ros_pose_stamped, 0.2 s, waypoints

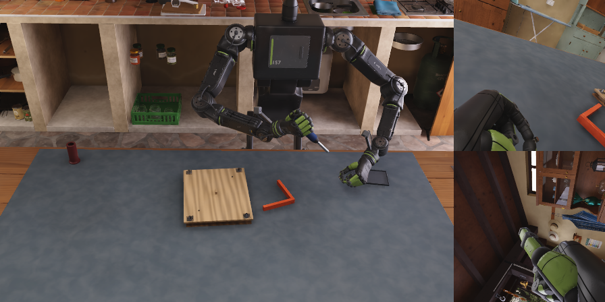R 497 49 388, -10 79 60, 99 3 14, 0, tips 65 95 80, 22 40 64, 5 41 70, -11 39 71, -29 44 70. L 464 197 55, 2 -85 -53, -100 -2 -1, 0, tips 18 -39 106, 19 -52 108, 7 -43 70, -10 -41 62, -21 -39 57. Base. Camera 1916 -252 1201, -82 0 -57, 0 100 1
right_pose: {position: {x: 0.4969, y: 0.0495, z: 0.3885}, orientation: {x: -0.266, y: -0.360, z: -0.646, w: 0.619}}
right_gripper: {position: 0.0000}
right_thumb: {thumb_x: 0.0647, thumb_y: 0.0953, thumb_z: 0.0800}
right_index: {index_x: 0.0224, index_y: 0.0398, index_z: 0.0639}
right_middle: {middle_x: 0.0050, middle_y: 0.0408, middle_z: 0.0696}
right_ring: {ring_x: -0.0114, ring_y: 0.0388, ring_z: 0.0711}
right_little: {little_x: -0.0289, little_y: 0.0440, little_z: 0.0703}
left_pose: {position: {x: 0.4643, y: 0.1966, z: 0.0555}, orientation: {x: 0.621, y: -0.614, z: 0.350, w: 0.339}}
left_gripper: {position: 0.0000}
left_thumb: {thumb_x: 0.0175, thumb_y: -0.0390, thumb_z: 0.1061}
left_index: {index_x: 0.0190, index_y: -0.0519, index_z: 0.1081}
left_middle: {middle_x: 0.0066, middle_y: -0.0434, middle_z: 0.0702}
left_ring: {ring_x: -0.0100, ring_y: -0.0409, ring_z: 0.0624}
left_little: {little_x: -0.0213, little_y: -0.0393, little_z: 0.0567}
base: {forward: 0.0000, left: 0.0000, turn_left: 0.000}

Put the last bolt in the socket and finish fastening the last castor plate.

right_pose: {position: {x: 0.4970, y: 0.0497, z: 0.3891}, orientation: {x: -0.266, y: -0.360, z: -0.645, w: 0.619}}
right_thumb: {thumb_x: 0.0644, thumb_y: 0.0954, thumb_z: 0.0793}
right_index: {index_x: 0.0227, index_y: 0.0413, index_z: 0.0606}
right_middle: {middle_x: 0.0051, middle_y: 0.0419, middle_z: 0.0646}
right_ring: {ring_x: -0.0116, ring_y: 0.0398, ring_z: 0.0665}
right_little: {little_x: -0.0289, little_y: 0.0439, little_z: 0.0688}
left_pose: {position: {x: 0.4680, y: 0.1873, z: 0.0581}, orientation: {x: 0.615, y: -0.597, z: 0.373, w: 0.354}}
left_thumb: {thumb_x: 0.0178, thumb_y: -0.0404, thumb_z: 0.1054}
left_index: {index_x: 0.0192, index_y: -0.0511, index_z: 0.1072}
left_middle: {middle_x: 0.0065, middle_y: -0.0435, middle_z: 0.0708}
left_ring: {ring_x: -0.0100, ring_y: -0.0411, ring_z: 0.0622}
left_little: {little_x: -0.0209, little_y: -0.0393, little_z: 0.0571}
base: {forward: -0.0001, left: 0.0000, turn_left: 0.000}
